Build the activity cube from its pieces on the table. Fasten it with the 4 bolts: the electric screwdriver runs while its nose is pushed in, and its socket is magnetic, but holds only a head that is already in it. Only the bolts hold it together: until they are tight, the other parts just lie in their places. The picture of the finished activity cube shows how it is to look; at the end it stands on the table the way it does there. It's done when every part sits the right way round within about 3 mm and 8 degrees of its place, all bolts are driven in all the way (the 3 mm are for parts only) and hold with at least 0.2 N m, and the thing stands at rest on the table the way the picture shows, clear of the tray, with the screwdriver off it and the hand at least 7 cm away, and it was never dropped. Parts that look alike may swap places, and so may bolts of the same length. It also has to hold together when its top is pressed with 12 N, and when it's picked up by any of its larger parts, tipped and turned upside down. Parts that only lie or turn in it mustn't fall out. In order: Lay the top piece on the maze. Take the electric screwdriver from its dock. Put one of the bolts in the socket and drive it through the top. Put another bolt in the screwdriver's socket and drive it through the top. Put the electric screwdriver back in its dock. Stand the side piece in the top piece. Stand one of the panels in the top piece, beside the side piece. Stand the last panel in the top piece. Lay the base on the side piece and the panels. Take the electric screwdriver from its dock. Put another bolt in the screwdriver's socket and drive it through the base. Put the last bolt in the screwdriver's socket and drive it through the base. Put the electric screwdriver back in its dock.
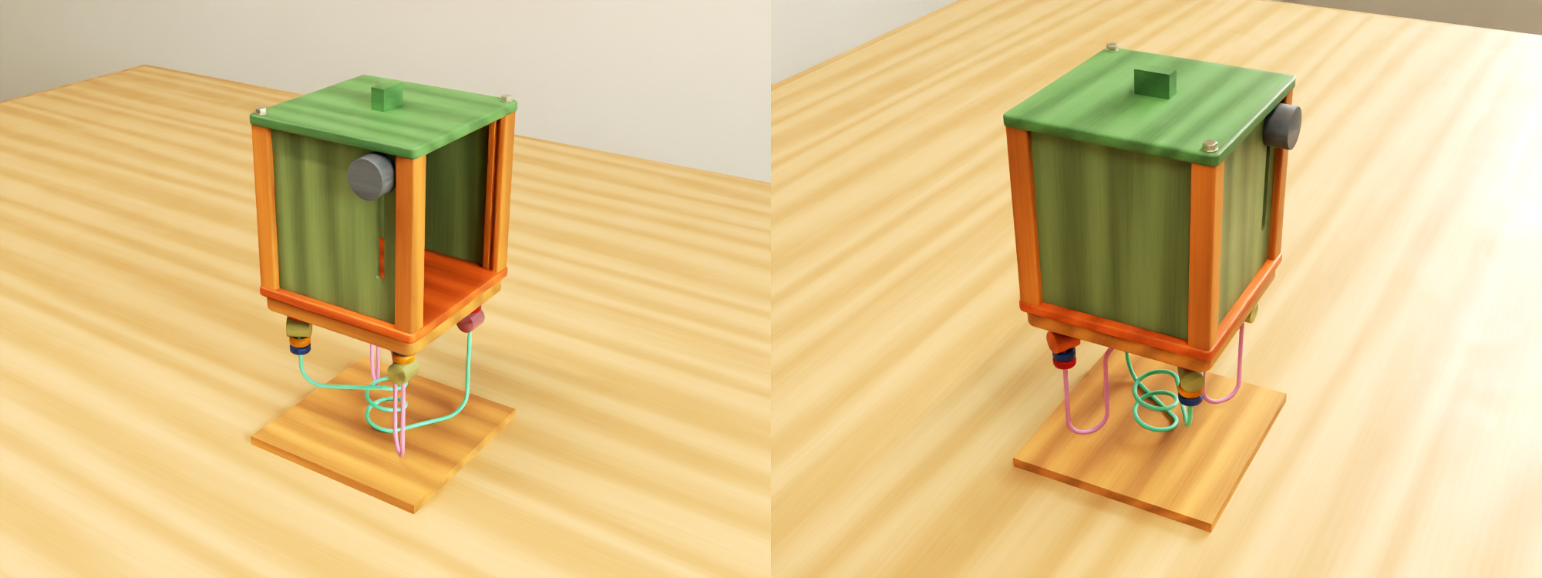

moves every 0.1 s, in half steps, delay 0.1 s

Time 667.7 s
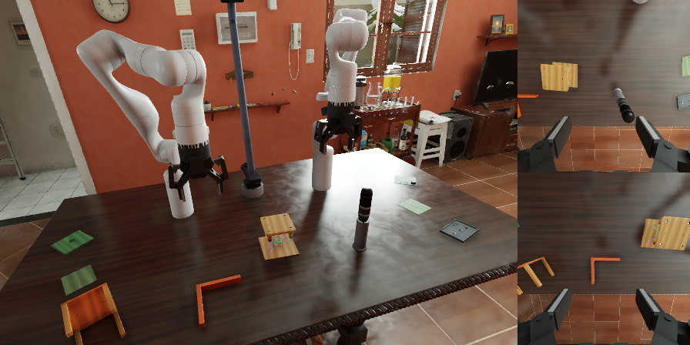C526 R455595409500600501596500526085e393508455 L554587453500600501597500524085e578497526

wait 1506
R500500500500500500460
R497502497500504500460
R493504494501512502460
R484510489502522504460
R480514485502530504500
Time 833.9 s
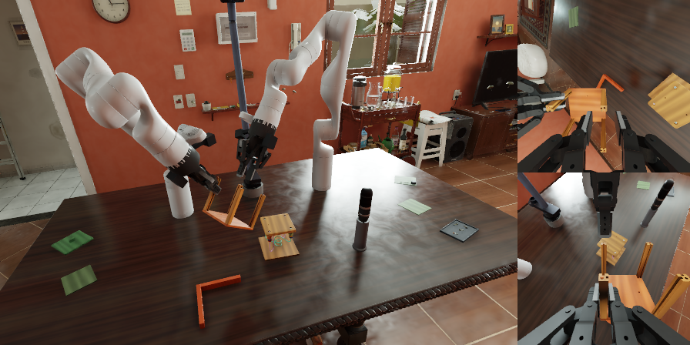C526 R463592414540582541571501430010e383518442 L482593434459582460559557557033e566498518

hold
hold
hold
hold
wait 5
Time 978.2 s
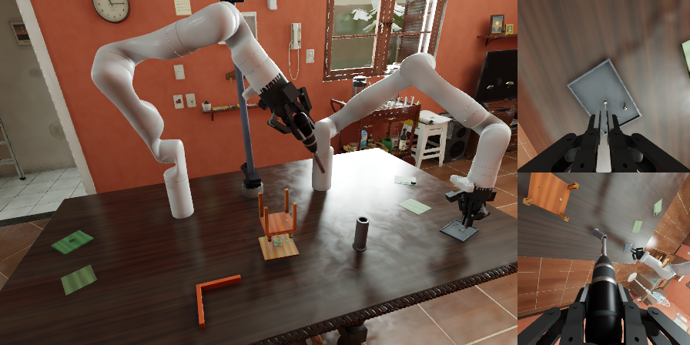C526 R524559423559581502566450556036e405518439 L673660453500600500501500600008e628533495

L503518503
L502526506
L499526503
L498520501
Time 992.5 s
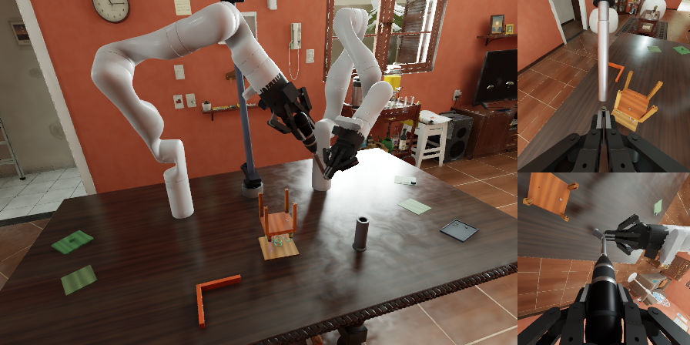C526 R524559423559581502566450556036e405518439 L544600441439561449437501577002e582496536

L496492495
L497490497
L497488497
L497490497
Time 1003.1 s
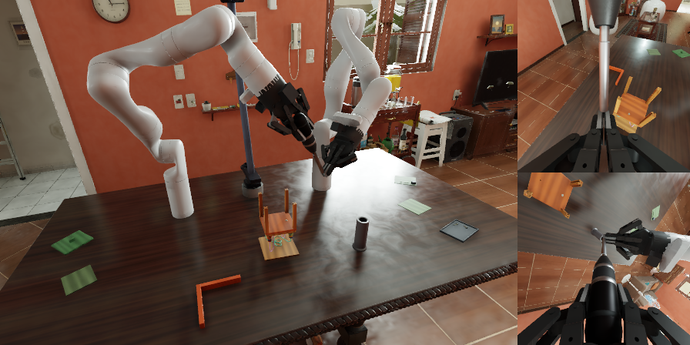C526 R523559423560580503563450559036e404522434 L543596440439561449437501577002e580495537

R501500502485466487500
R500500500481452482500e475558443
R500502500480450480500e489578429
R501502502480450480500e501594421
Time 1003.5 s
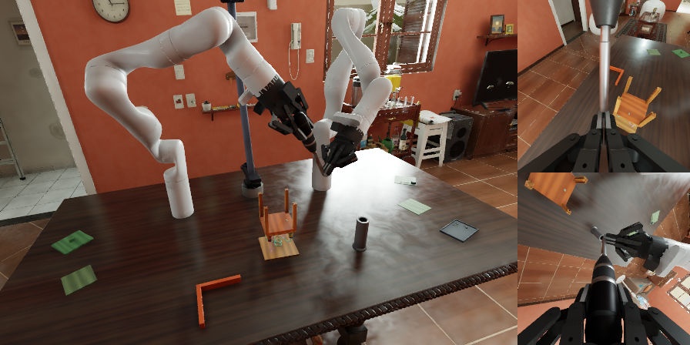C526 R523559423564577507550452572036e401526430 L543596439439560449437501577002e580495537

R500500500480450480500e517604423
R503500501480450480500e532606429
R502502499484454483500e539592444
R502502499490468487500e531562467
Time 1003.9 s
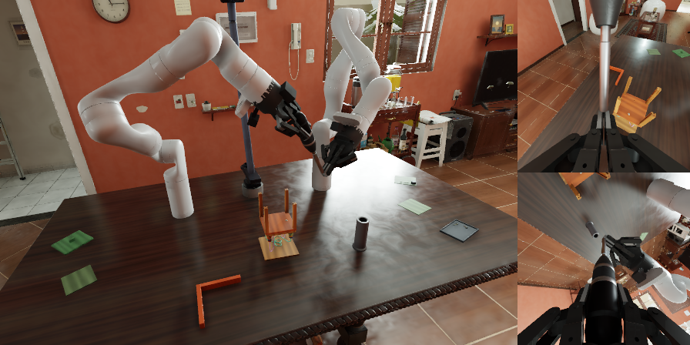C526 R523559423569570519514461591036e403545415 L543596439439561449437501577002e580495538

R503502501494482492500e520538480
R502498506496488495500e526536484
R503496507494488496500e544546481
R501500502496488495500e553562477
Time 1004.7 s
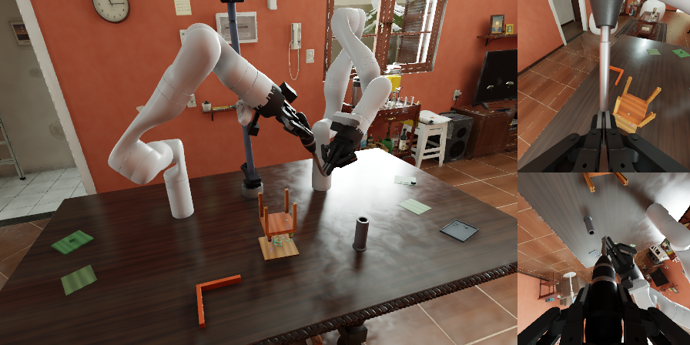C526 R523559423569567529486473595035e423569406 L543596440439561449437501577000e580495538

R504502498 L500504500
L498500501
L498498501500500500500
hold
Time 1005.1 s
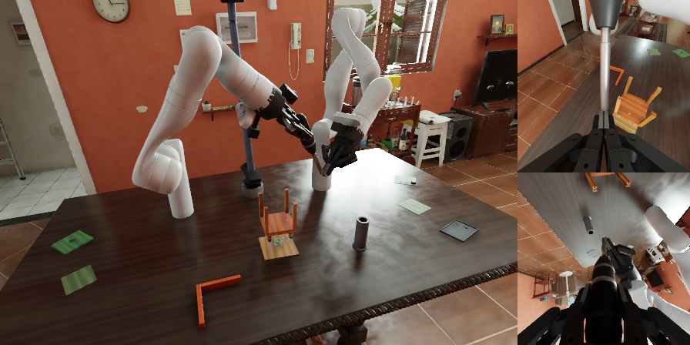C526 R524560422568566531483473595036e432576406 L543596439439560449436501577000e580495537

hold
R501498502
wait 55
L497502499500500500514
L497502499500500500506
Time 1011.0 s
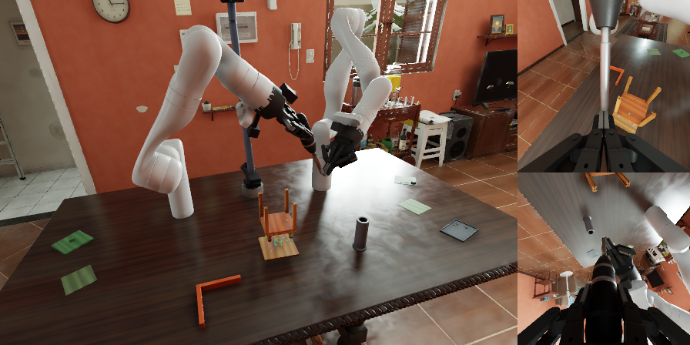C526 R524559423569566531483473595036e432575406 L543596440439561449436501577000e580495538

hold
L500500500
hold
hold
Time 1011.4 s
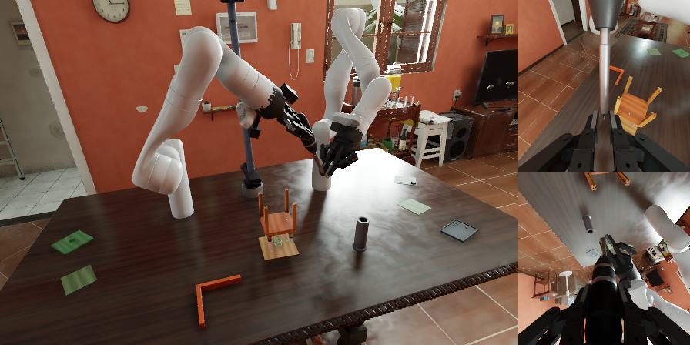C526 R524559423569565531483472595036e432576406 L543596439439561449436501577011e580495537

L503498503
L513494510
R496498502501502502500 L521490517
R490500507498504505500 L525488526498502501500
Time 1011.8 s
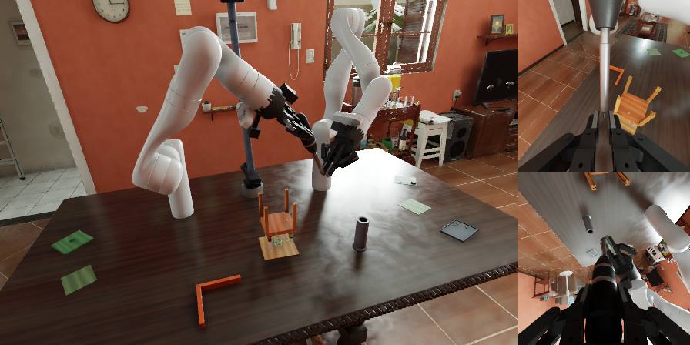C526 R524559423569565531483472595036e432576405 L544596440439561449436501577012e580495538

R478500514494508511500e473468503 L514494522497506503500
R465502526490514517500e450438506 L480514498496510506500
R452504534487518525500e433410516 L443534475495514509500
R439508544483522531500e433388531 L419542470493516509500
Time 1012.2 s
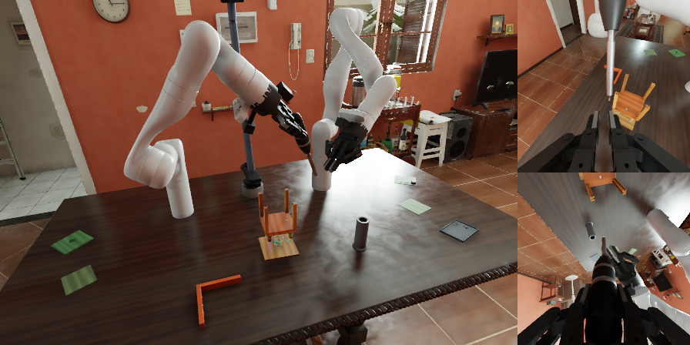C526 R520560426565572525491475596036e426569406 L546595443436558450439502579012e580495538

R429508548479526537500e446382545 L419544470493514509500
R427510552478528536500e454378559 L422544471495514509500
R432518545479528533500e453384566 L433544470494510507500
R448534531484522524500e460418552 L450540476495506504500
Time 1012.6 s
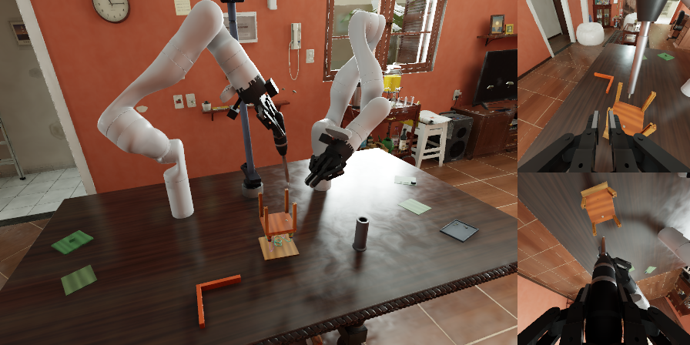C526 R506562436548588503513489599036e414546415 L529604437427552455448501585012e593501521

R468552521490512517500 L467538484
R482564508 L479534487
R494564502 L483528492500500500500
R499566498 L491520495
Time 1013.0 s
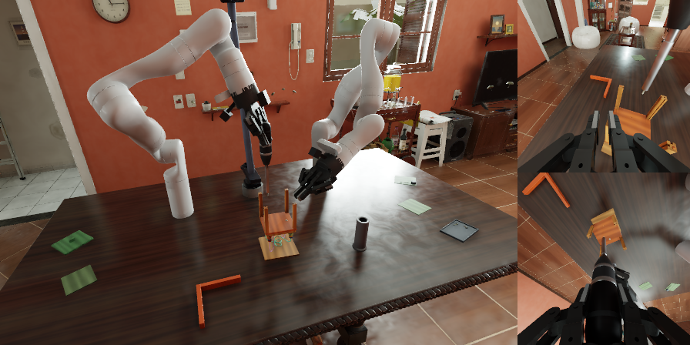C526 R498572442536593490525501597036e408536421 L522612433425549456450501587012e599508508

R501566502 L499514498
R498564501500502500500 L500512500
R498560501e498532479 L500512500
R498550501
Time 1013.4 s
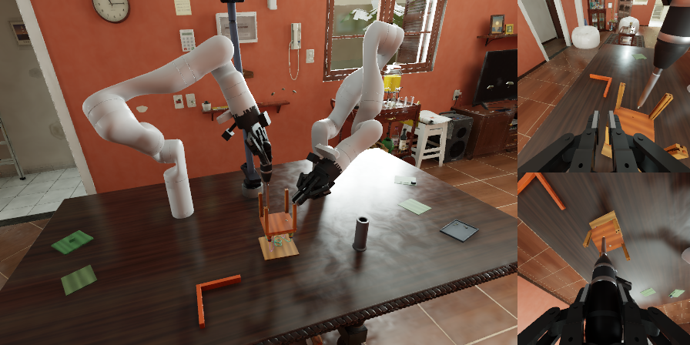C526 R498586442536593490525500597036e406543416 L521615432425549456451502587012e600510504

R500536500 L499512503
R500516500
hold
hold
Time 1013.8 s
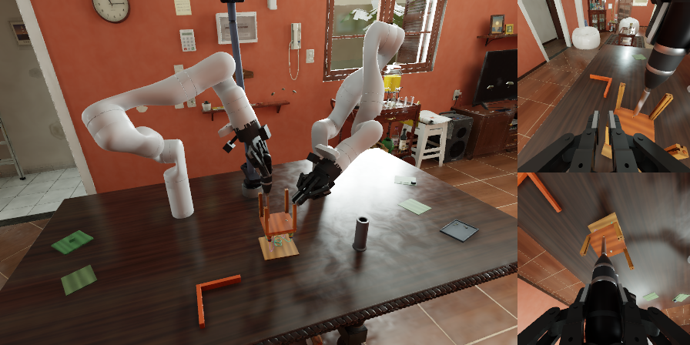C526 R498595442536593490526500597036e406547414 L521615432425549456450502587012e600510504

hold
hold
hold
hold
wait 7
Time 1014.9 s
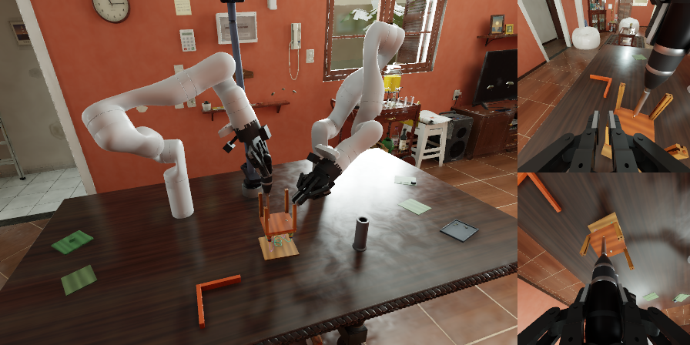C526 R498594442536593490526500597036e406547414 L521615432424549456450502587012e601510504

hold
hold
hold
hold
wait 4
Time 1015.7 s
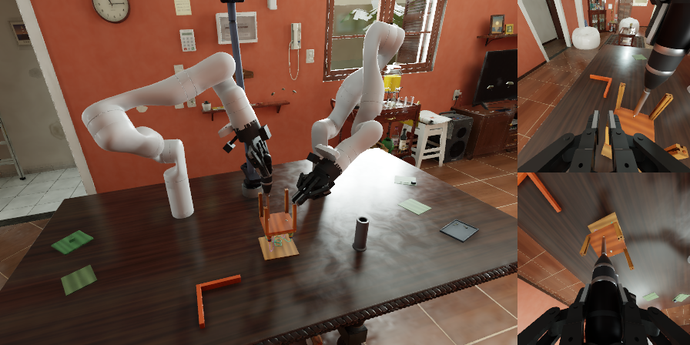C526 R498594442536593490526500597036e406547414 L521615432424549456450502587012e601510504

hold
hold
hold
hold
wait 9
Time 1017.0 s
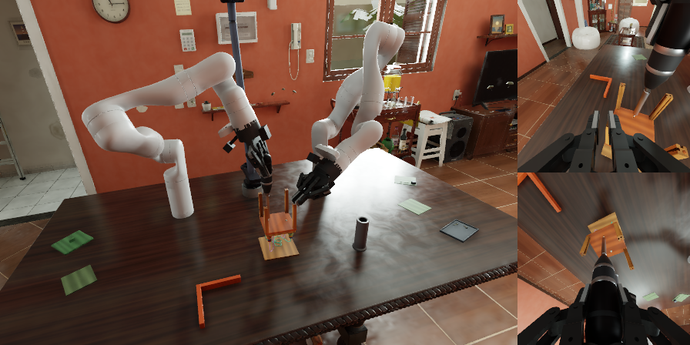C526 R498594442536593490526500597036e406547414 L520615432424549456450502587012e601510504

hold
hold
hold
hold
hold
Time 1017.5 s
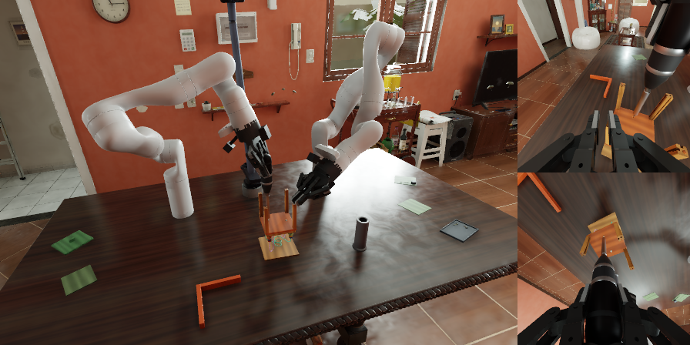C526 R498594442536593490526500597036e406547414 L520615432424549456450502587012e601510504

hold
hold
hold
hold
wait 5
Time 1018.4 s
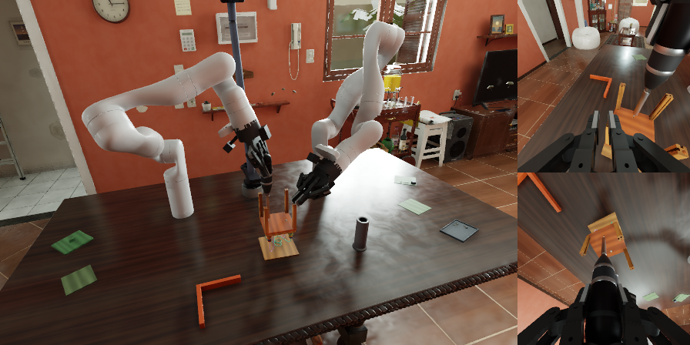C526 R498594442536593490526500597036e406547414 L520615432424549456450502587012e601510504

hold
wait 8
R497502499
R497506499
R498506501
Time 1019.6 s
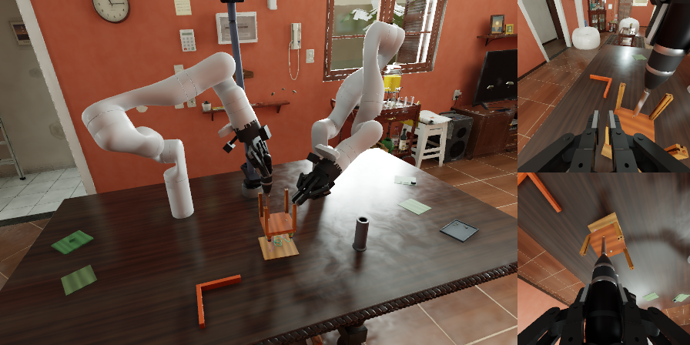C526 R498595442536593490526500597036e406547414 L520615432424549456450502587012e601510504

R500504500
R498504501
R498506501
R500504500
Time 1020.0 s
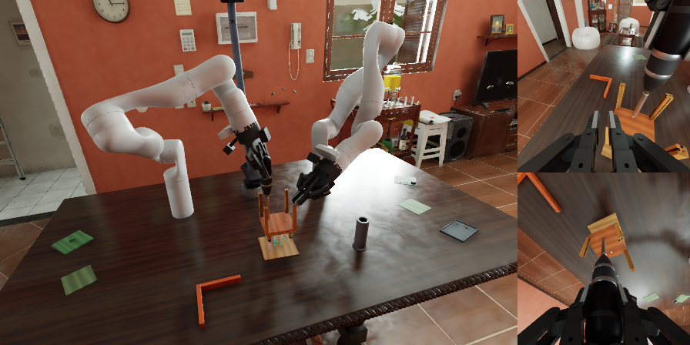C526 R498596442536593490526500597036e406548413 L520615432424549456450502587012e601510504

R500504500
hold
hold
hold
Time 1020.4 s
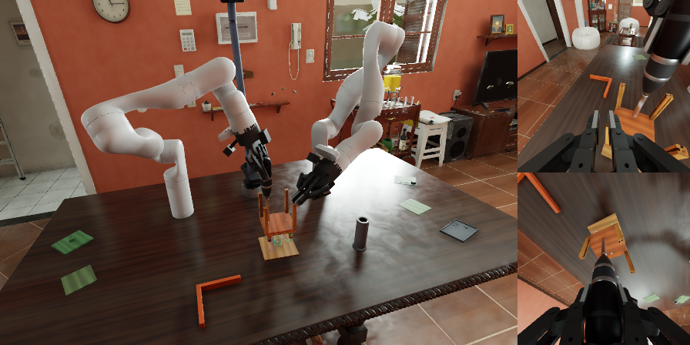C526 R498597442536593490526501597036e406548413 L520615432424549456450502587012e601510504

hold
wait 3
R500498500503500501500
hold
hold
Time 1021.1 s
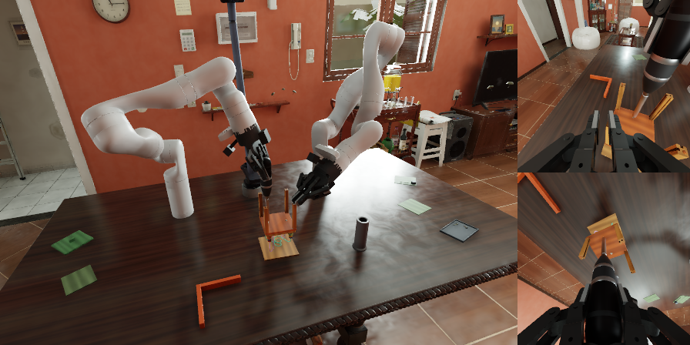C526 R498597442536593490526500597036e406548413 L520615432424549456450502587012e601510504

hold
hold
hold
hold
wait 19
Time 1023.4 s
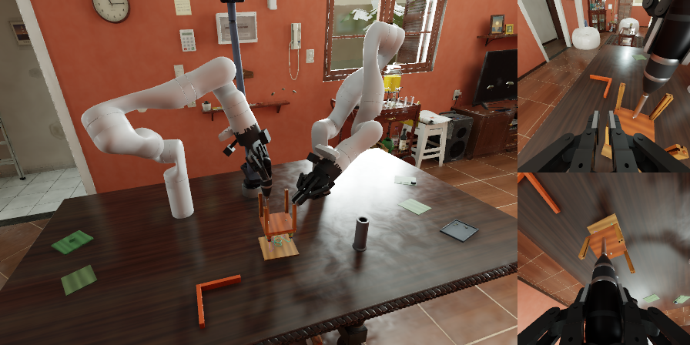C526 R498597442536593491526500597036e406549413 L520615432424549456450502587012e601510504

hold
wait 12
R500502500
R499506498
R499510498
